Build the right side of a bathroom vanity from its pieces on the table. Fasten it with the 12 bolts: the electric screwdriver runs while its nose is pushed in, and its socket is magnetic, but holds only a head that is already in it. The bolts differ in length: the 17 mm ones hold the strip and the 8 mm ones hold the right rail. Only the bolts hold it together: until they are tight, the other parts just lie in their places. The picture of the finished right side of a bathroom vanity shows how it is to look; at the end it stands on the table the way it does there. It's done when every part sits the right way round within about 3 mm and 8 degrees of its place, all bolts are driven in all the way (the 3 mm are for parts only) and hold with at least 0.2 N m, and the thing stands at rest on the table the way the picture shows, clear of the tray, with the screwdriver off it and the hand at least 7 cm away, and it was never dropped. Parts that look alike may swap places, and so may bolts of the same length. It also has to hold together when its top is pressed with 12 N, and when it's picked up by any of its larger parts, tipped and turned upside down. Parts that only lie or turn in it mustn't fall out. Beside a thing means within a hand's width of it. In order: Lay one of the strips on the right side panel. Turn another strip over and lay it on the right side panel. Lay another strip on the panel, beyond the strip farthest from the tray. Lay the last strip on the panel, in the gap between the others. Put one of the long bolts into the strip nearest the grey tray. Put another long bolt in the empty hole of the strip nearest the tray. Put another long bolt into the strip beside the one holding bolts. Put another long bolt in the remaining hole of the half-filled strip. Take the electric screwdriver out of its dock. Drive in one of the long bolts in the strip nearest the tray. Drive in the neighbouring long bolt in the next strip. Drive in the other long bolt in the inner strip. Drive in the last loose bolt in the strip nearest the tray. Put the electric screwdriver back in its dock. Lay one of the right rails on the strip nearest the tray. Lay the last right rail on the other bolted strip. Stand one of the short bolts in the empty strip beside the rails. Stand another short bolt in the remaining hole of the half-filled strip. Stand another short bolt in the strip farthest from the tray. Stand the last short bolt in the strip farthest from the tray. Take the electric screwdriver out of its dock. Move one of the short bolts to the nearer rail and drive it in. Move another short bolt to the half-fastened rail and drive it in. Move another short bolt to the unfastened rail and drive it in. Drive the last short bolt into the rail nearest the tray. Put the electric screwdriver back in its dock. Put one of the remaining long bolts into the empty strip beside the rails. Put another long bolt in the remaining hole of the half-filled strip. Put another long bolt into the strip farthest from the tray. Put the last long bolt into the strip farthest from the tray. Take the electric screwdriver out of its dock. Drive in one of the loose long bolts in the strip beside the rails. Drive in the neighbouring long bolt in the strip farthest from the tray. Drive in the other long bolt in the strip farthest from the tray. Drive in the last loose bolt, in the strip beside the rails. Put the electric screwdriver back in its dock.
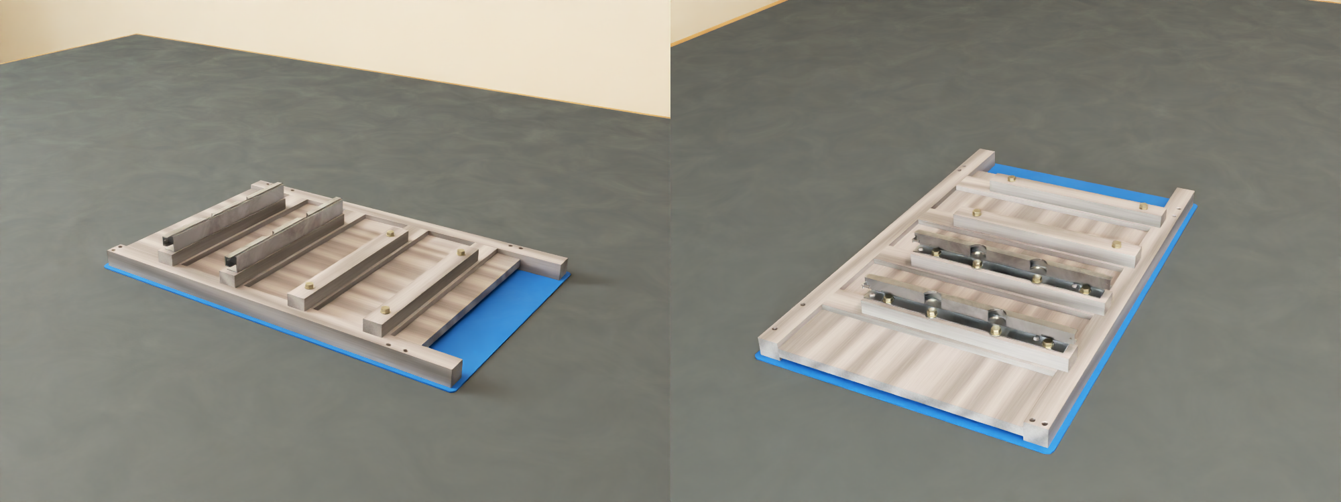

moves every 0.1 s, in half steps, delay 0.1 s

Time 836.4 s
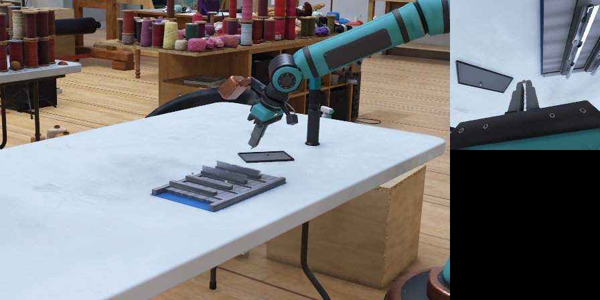C514 R520622752469592525448505415006

R447486363485436453500
R447492365487436454500
R449496367489436452500
R450498369491436452500
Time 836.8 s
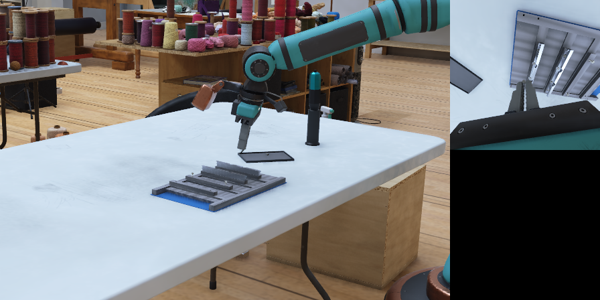C514 R511620731487599509481507402006

R450502371493436450500
R450506373497436451500
R450510375503438450500
R449512377509438453500
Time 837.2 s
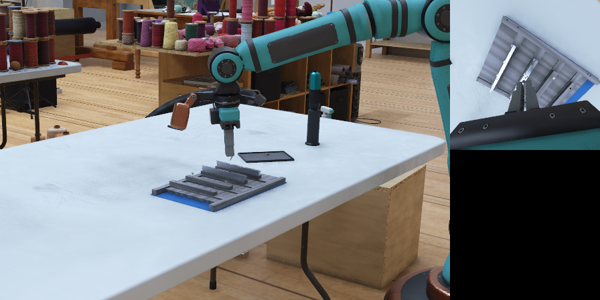C514 R504620711510599505517504402006

R449512381515438454500
R448512383521438457500
R452518398522444463500
R460526413520452471500
